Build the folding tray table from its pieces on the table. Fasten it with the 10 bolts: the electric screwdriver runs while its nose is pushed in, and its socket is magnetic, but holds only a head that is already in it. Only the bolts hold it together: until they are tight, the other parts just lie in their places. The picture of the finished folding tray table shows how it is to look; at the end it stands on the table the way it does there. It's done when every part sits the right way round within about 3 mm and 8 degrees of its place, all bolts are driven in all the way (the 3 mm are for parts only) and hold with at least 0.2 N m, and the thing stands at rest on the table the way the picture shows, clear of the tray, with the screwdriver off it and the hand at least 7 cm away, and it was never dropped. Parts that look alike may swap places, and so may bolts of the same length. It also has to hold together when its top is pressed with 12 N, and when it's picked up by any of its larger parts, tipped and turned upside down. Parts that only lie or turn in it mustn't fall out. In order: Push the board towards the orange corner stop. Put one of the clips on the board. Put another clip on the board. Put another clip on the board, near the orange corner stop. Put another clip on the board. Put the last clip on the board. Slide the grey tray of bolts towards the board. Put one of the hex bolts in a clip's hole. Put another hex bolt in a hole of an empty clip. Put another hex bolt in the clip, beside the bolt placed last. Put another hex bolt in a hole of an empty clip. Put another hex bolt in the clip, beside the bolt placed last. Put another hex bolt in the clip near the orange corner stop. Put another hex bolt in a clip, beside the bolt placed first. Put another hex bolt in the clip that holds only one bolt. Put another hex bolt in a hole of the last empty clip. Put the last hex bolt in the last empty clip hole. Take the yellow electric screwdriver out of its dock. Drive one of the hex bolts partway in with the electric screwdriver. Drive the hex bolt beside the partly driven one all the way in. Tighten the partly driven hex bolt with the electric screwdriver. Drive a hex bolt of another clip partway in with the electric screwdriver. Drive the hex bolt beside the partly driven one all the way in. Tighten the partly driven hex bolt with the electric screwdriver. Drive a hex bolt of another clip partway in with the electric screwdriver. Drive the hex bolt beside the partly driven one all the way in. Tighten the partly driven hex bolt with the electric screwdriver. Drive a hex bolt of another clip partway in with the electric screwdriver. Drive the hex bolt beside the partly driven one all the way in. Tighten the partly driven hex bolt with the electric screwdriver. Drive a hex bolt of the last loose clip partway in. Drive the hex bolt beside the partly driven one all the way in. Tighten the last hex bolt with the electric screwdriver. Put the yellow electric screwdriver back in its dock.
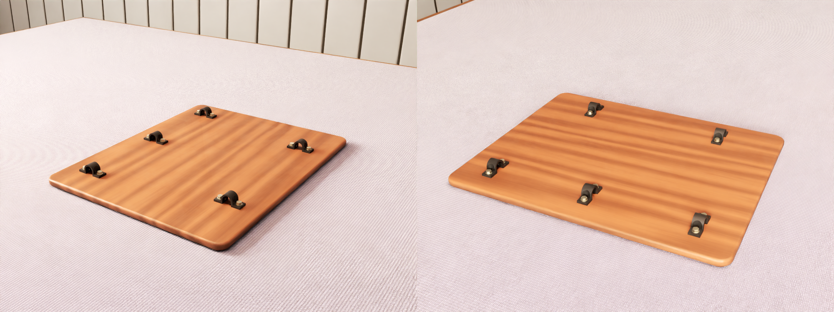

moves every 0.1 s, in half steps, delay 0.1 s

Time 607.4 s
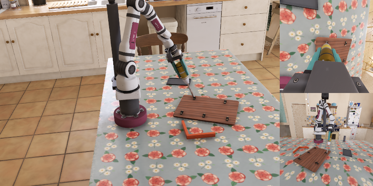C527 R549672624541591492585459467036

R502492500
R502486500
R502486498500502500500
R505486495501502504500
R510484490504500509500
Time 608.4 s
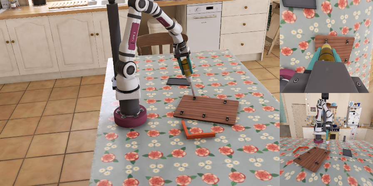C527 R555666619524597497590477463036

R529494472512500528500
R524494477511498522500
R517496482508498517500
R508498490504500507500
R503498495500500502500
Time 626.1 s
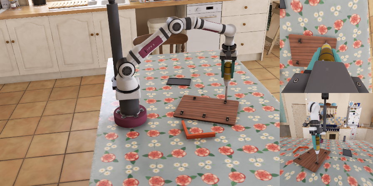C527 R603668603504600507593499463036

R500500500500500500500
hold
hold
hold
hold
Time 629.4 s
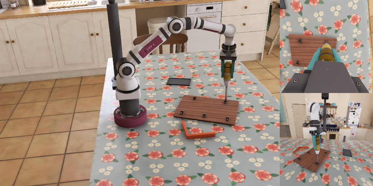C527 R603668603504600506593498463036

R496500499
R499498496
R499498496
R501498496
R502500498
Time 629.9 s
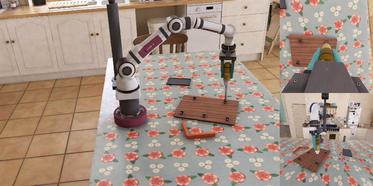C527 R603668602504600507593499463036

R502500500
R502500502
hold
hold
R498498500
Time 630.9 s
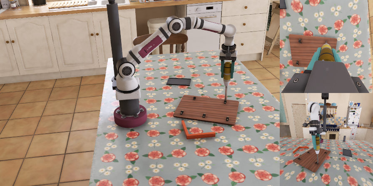C527 R603668603504600507593499463036

hold
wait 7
R500500500
R500500502
R501498504
hold
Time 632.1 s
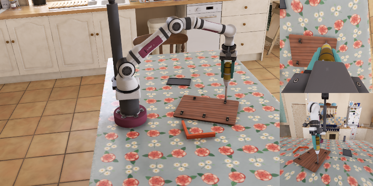C527 R603668603504600507593499463036

R498500500
R498500498
R497498496
R499498496
R501500496
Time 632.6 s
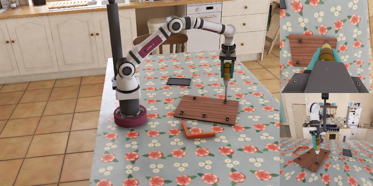C527 R603668603504600507593499463036

R504500497
R504500499
R502498502
hold
R500498502
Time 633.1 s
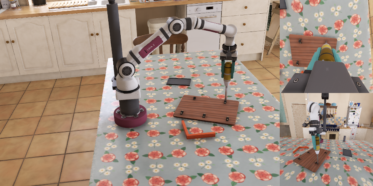C527 R603668603503600507593500463036

hold
R500500500
hold
R500498498
hold
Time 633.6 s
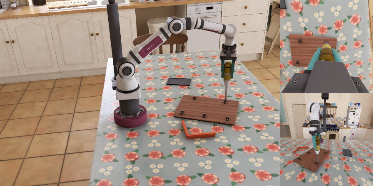C527 R603668603504600507593499463036

hold
R500500500
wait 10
R500502500
R500504498
R500508498
hold
R500506500
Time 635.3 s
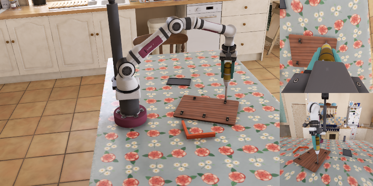C527 R603668603504600507593499463036

hold
hold
hold
hold
hold
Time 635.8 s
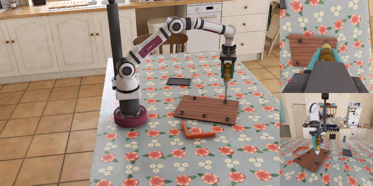C527 R603668603504600507593499463036

hold
hold
hold
hold
hold
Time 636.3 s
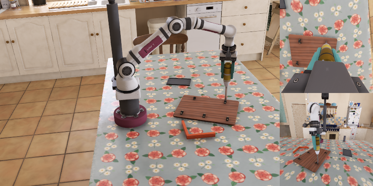C527 R603669603504600507593499463036

R500502500
R500498500
hold
R500500498
hold
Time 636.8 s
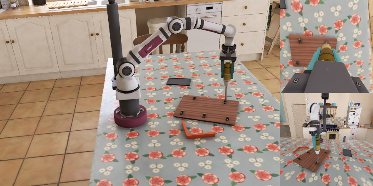C527 R603668603504600507593499463036

hold
hold
hold
hold
hold
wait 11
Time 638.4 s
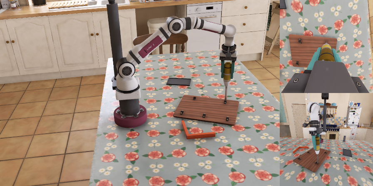C527 R603668603504600508593499463036

hold
hold
hold
hold
hold
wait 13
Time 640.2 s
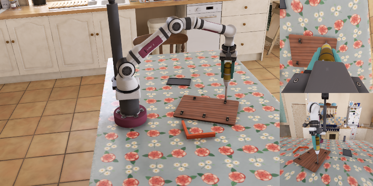C527 R603668603504600508593499463036

hold
hold
hold
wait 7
R498500500
R488498502495500497500
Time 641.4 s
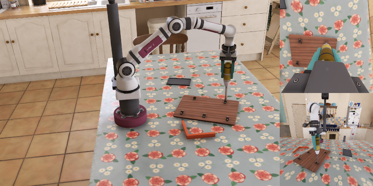C527 R603668603504600507593499463036

R477498507494498493500
R469500508492498489500
R465504509489500486500
R461504510489500484500
R463506510489500484500
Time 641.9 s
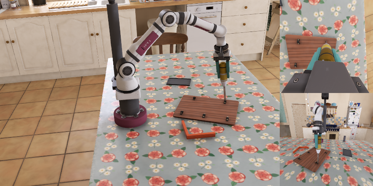C527 R598668604517599502592485463036

R467508509489500486500
R471508508491500484500
R475508509492500489500
R479506508493500493500
R485504507495500495500
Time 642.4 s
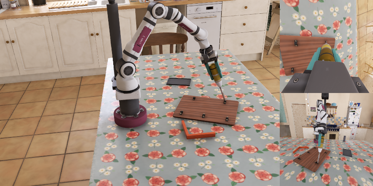C527 R590670607538592493586462466036

R493502506497502496500
R499496504
R502490502
R504488499
R505488497
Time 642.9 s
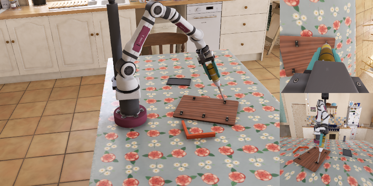C527 R589670608540591491585460466036

R507486493502500502500
R508484488504502509500
R513484485506502517500
R518484480509500523500
R520486476512500528500
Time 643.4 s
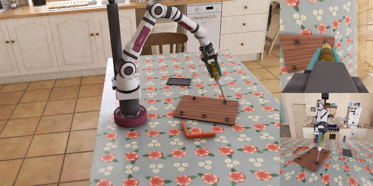C527 R591667606533594493587467464036

R521488473514500530500
R520492476514500528500
R516496480513500524500
R511494485509500516500
R506494491506498509500
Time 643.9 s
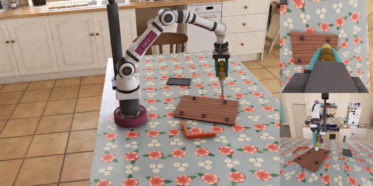C527 R596665600508600505592494462036

hold
hold
hold
hold
hold
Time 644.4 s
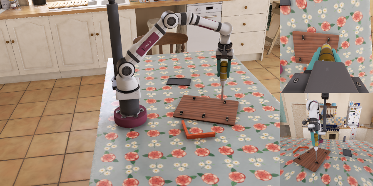C527 R597664599504600507593499463036

hold
hold
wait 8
R502498500
R505500497
R509504494
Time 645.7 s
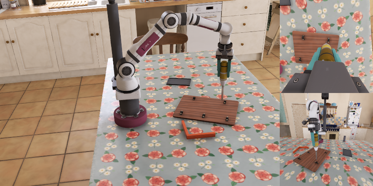C527 R597664599504600507593499463036

R513504493500502500500
R515504493
R511504494
R507500496
hold
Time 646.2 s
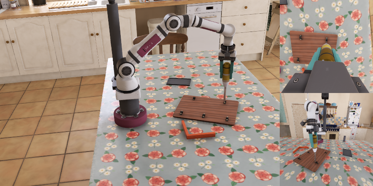C527 R600666597504600507593499462036

R500498500
hold
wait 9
R500500500
hold
R500500500
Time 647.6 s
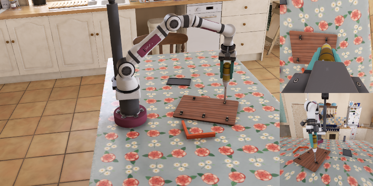C527 R600666597504600507593499462036

hold
R500500500
hold
R500500500
hold
R500500498
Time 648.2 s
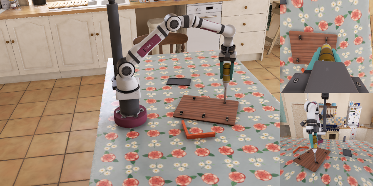C527 R600667597504600507593499462036

hold
R500500500
hold
R500500500
hold
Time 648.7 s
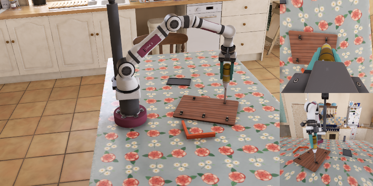C527 R600667597504600507593499462036

R500500500
hold
hold
R500500500
hold
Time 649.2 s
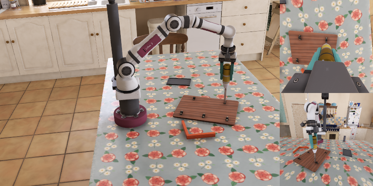C527 R600668597504600507593499462036

hold
hold
R500500498
hold
hold
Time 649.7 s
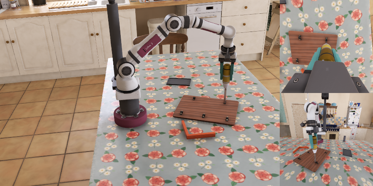C527 R600668597504600508593499462036

R500500500498500500500
hold
hold
hold
hold
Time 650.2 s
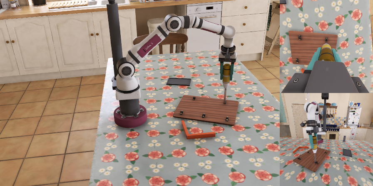C527 R600668597504600508593499462036

hold
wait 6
R500504500
R500506500
R500506500
R500506498
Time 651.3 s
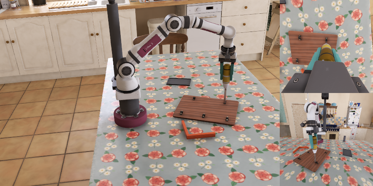C527 R600668597504600507593499462036

hold
R500506500
R500506500
hold
R500506498
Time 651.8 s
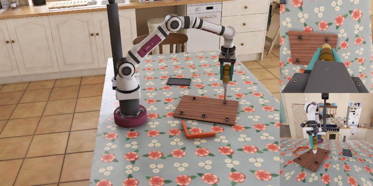C527 R600668597504600508593499462036

R500508500
hold
hold
hold
hold
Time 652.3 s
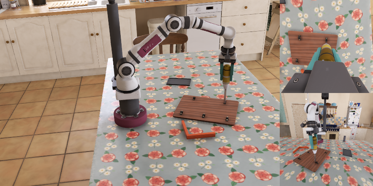C527 R600669597504600508593499462036

R500508498
hold
hold
hold
hold
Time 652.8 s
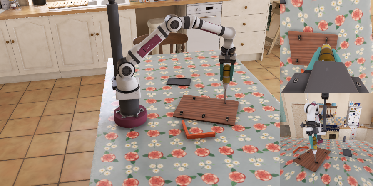C527 R600669597504600508593499462036

hold
hold
R500508500
hold
hold
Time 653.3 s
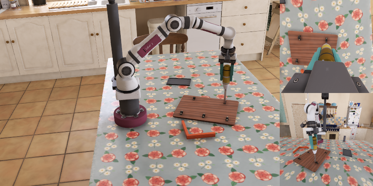C527 R600669597504600508593499462036

hold
hold
hold
hold
R500508498
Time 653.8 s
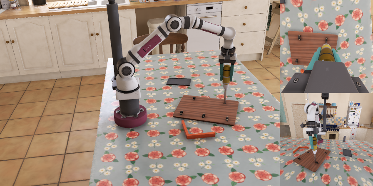C527 R600669597504600508593499462036

hold
hold
hold
hold
hold
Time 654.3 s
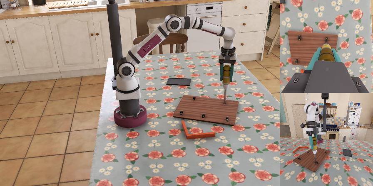C527 R600669597504600508593499462036

hold
R500508500
hold
hold
hold
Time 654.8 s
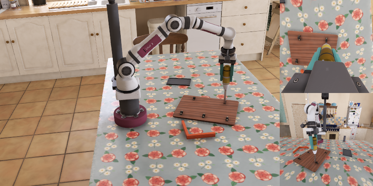C527 R600670597504600508593499462036

hold
hold
hold
hold
hold
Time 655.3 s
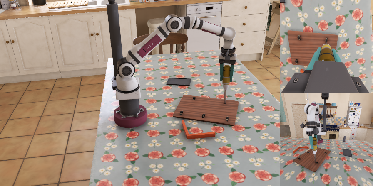C527 R600670597504600508593499463036

hold
hold
hold
hold
hold
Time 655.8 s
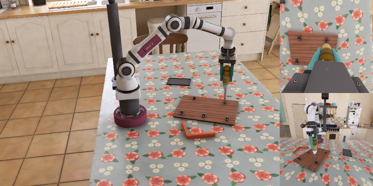C527 R600670597504600508593499462036

hold
hold
hold
R500508498
hold
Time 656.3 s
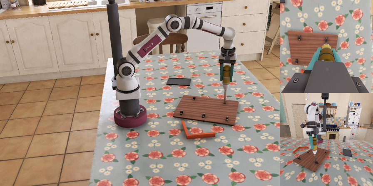C527 R600670597504600508593499462036

hold
hold
hold
hold
R500506500
